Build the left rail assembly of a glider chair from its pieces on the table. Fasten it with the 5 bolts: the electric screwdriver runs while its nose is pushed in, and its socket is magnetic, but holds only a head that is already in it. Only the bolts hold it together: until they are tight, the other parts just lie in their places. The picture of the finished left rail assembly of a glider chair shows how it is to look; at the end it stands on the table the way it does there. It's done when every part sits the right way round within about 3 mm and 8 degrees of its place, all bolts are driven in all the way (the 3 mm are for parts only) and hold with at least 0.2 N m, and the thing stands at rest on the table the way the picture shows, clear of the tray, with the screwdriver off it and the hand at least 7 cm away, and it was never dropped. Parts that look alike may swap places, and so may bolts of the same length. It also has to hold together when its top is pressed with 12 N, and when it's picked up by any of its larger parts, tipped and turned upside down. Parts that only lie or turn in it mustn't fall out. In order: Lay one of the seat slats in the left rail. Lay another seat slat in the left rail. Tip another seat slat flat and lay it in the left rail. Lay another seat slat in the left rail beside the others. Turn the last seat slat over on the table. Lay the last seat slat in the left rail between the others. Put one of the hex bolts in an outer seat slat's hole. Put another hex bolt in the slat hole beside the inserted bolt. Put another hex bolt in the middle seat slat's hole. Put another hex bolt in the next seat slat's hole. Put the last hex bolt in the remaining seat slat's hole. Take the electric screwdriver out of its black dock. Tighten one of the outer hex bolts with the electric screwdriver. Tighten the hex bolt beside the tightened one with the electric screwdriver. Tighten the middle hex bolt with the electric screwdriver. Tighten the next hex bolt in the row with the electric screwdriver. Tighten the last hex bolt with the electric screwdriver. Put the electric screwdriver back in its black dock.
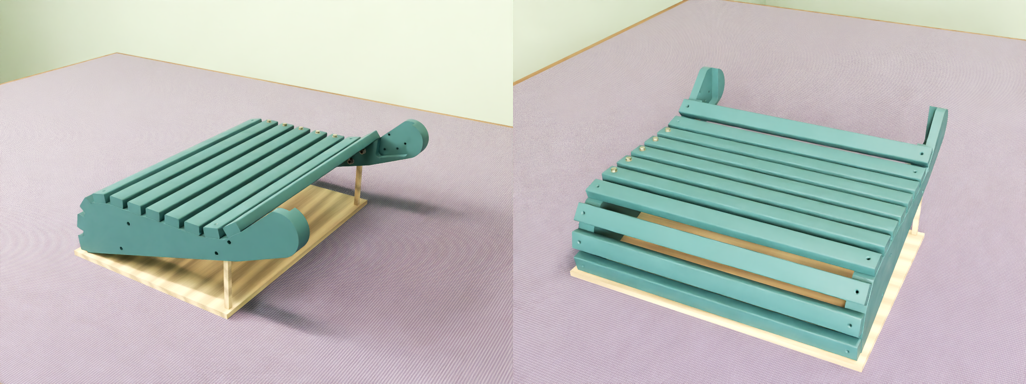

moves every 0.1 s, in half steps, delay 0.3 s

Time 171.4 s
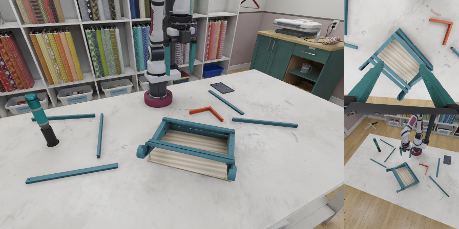C534 R507563408498600498592502540080

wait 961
R500498500
R500488500
R495480496500506500500
R487488484500522500500
R475502475501538502460
R467520468501548502500
R460532465499552503500
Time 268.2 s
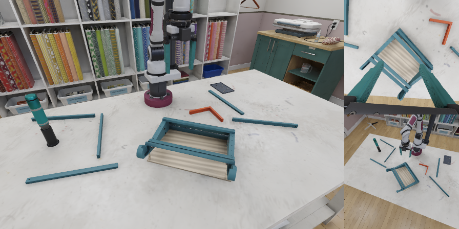C534 R507560408498600498592502539080

R457538467499554503500
R454542470499556503500
R455542472498556501500
R456540474498556501500
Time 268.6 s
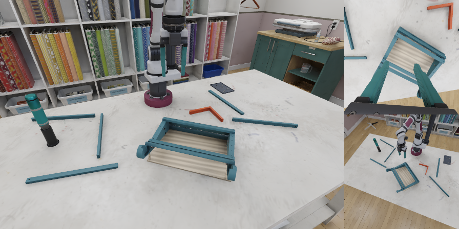C534 R500564401497600500600503507048

R454540475498556501500
R453542473499556503500
R453542476499556503500
R452544478498556501500
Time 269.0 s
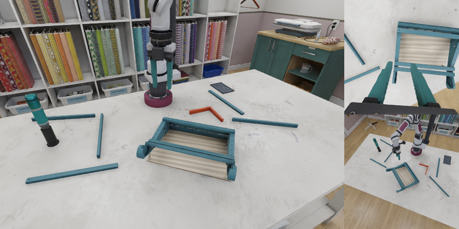C534 R490573395496600502594504466040

R452544483498554501500
R452544483497554504500
R453544485497556504500
R452544487498556501500
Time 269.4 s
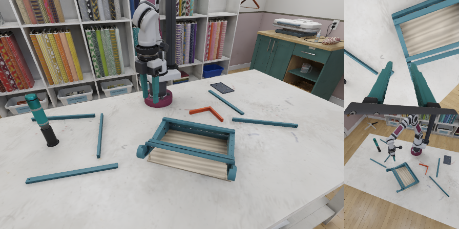C534 R480582389497600504571505430040

R450542491498554501500
R451540493498554501500
R450542495498556501500
R448544496498556501500
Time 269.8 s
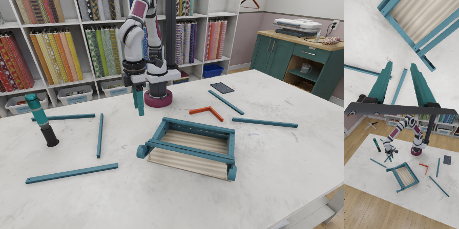C534 R469592386497600505537505407040

R449544498498556501500
R450546500499556503500
R452544503497554504500
R451544506496554502500
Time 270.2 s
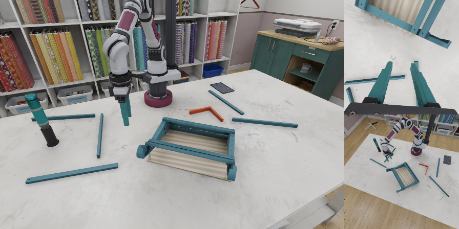C534 R458601385499600505496505400040

R449544507498554501500
R447542508498556501500
R449542512498556501500
R451544515498554501500
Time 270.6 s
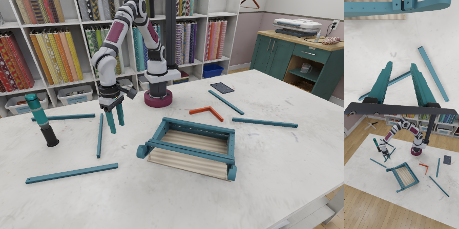C534 R447611386500600504456504410040

R454544516498554501500
R456544515498554501500
R458540514499550503500
R465536515501542502500
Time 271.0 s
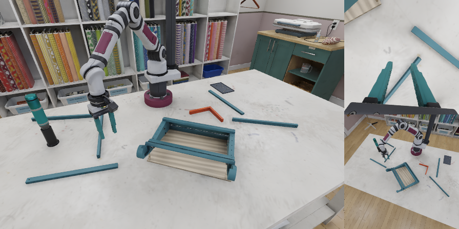C534 R436620389502600503423504436040

R476524511500530500500
R486514508498518501500
R493506504
hold
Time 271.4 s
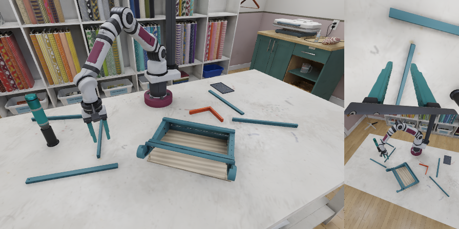C534 R428629392503600502405504468040

R500500500500500500500
hold
hold
hold
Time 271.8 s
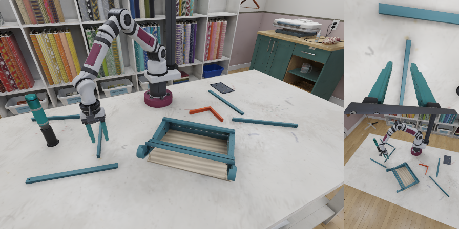C534 R426631393503600501403503476040

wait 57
R499500503
R495500512
R491502525
R486506546
R481510562
R480514568
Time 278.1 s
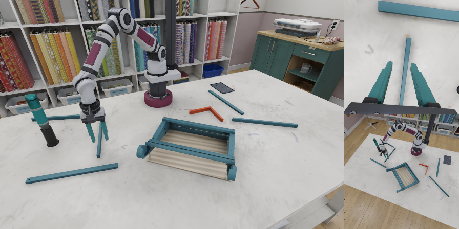C534 R425631395503600501403503476040

R480516568
R485518556
R491520539
R497520520
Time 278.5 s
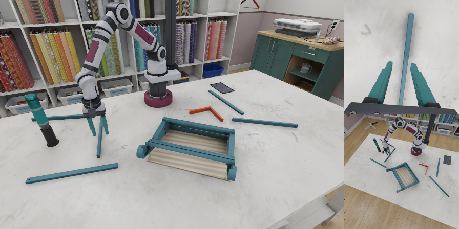C534 R421634408503600501403503476040

R502516508
R504508503
R505500502
R507498501
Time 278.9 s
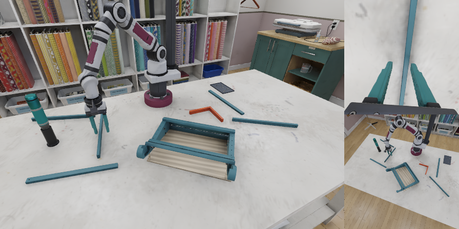C534 R419638415503600501403503476040

R507498501
R508498502
R509496504
R511496503
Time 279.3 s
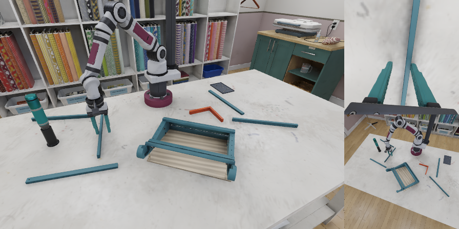C534 R421638415503600501403503476040

R510498501
R507498501
R505498502
hold
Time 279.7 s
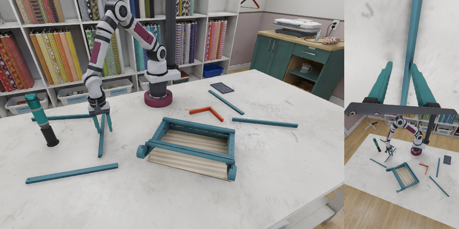C534 R423637416503600501403503476040

hold
hold
hold
hold
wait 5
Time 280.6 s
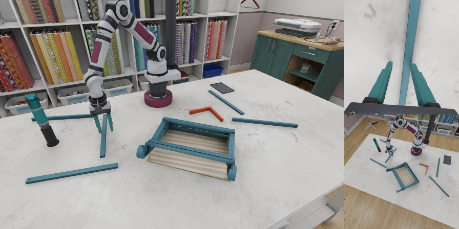C534 R424637416503600501403503476040

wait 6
R500490500
R498480496
R498476476
R501476447
R507486428
R510496422
R509500433
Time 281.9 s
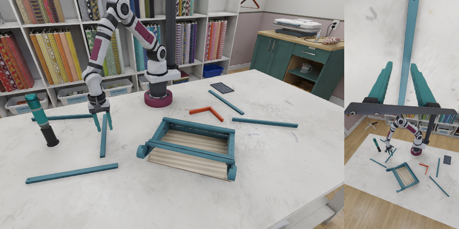C534 R423634414503600501403503476040

R506502456
R504502478
hold
hold
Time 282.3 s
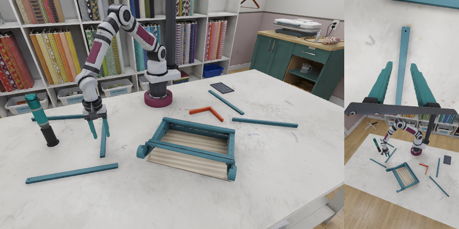C534 R425632399503600502403503476040

hold
hold
hold
hold
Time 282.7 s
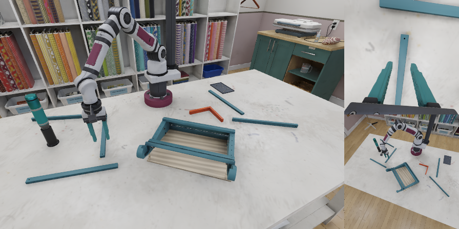C534 R426632396503600502403503476040

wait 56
R500502500500500500492
R500510500
R498518501
R498524501
R498526501
R498524501
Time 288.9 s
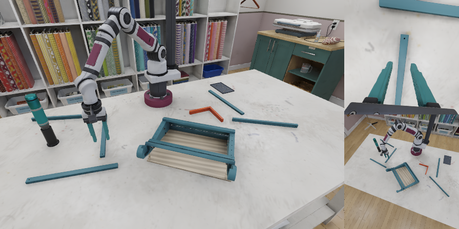C534 R426633396503600501403503476034

R498518501
R500510500
hold
hold
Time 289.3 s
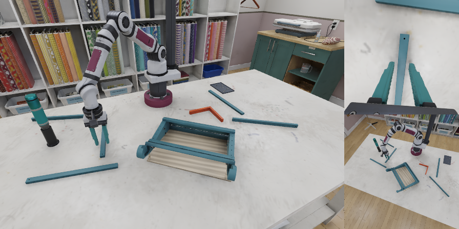C534 R425638396503600501403503476032

R500500500500500500468
hold
hold
hold
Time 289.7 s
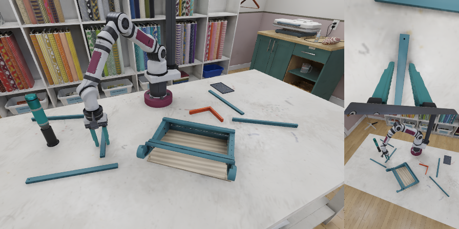C534 R425640396503600501403503476032

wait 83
R500498500
R500490500
R502476499
R505454497501498502500
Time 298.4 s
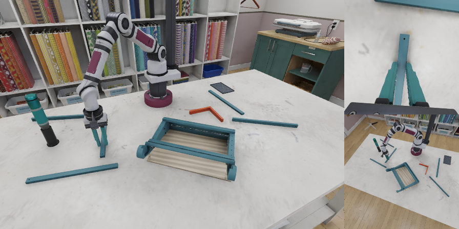C534 R425640396503600501403503476019

R510430493501496502500
R520414487502494499500
R530408479502492499500
R546412471502486499500
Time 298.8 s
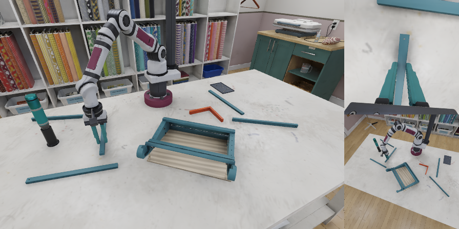C534 R426634396502600501403502475019

R563422461502480499500
R579440457501478497500
R590456456499476498500
R594464460499476498500
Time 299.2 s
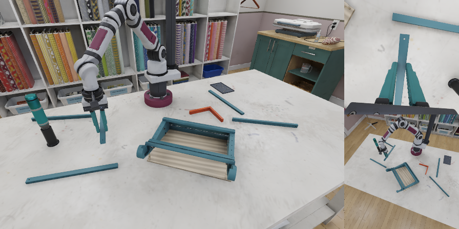C534 R432615392502600502405502469019

R596470464501474497500
R597476465501474497500
R599480469499474498500
R603482476499474498500
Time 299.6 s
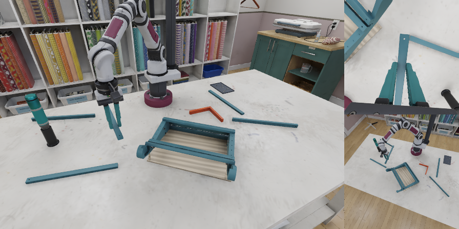C534 R450604383501600502412502453019

R606482481499476498500
R609484487499476498500
R609486491501474497500
R612492496501474497500
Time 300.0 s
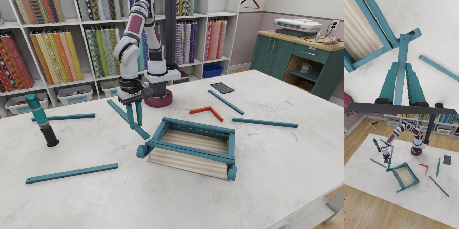C534 R471600377501600503422502437019

R613496503499474498500
R612502510499476498500
R608506514501476497500
R604514519501476497500
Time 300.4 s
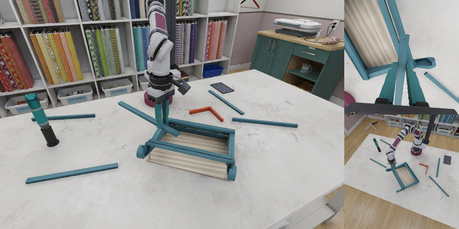C534 R494597374501600503435503424019

R601526523501476497500
R599534528499476498500
R596540530499478498500
R586544533501480497500
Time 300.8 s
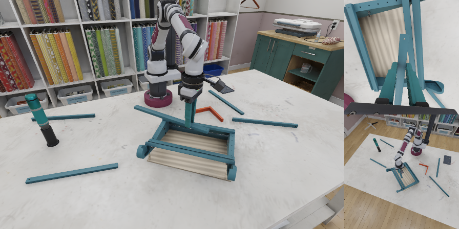C534 R517598377501600503450503414019

R573546533501482497500
R546542523
R521536509500496500500
R506522503
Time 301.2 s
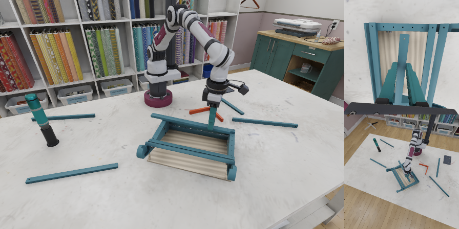C534 R537606384501600503465503407019

hold
hold
hold
hold
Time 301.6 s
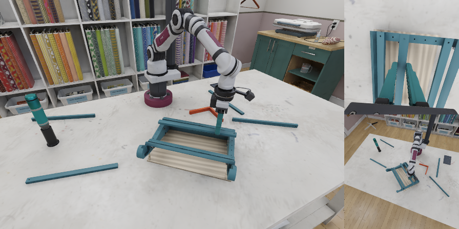C534 R543613387501600503469503405019

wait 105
R500502500
R500508500
R497516499
R497518499
R498516501
R500514500
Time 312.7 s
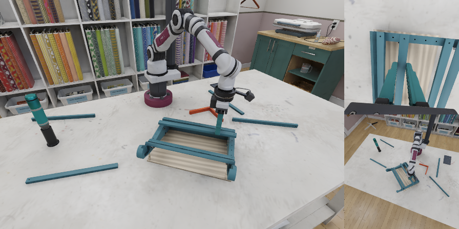C534 R543614387501600503469503405019

R500510500
R499506498
R499502498499500498500
R500500500
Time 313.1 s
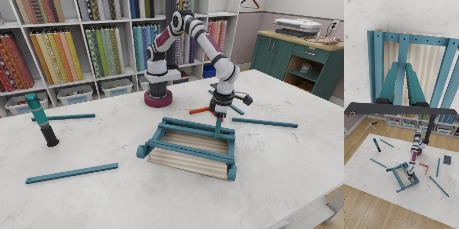C534 R543618387501600503469503405019

hold
hold
hold
hold
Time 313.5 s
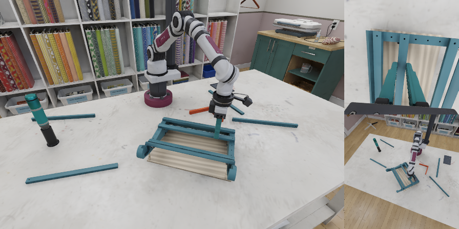C534 R543619386501600503469503405019

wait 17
R500502500
hold
R500502500
hold
R500500500500500500515
R500500500500500500506
hold
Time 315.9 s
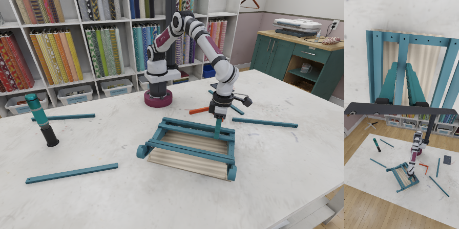C534 R543619386501600503469503405019

hold
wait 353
R500496500
R498486501
R491472496500498500516
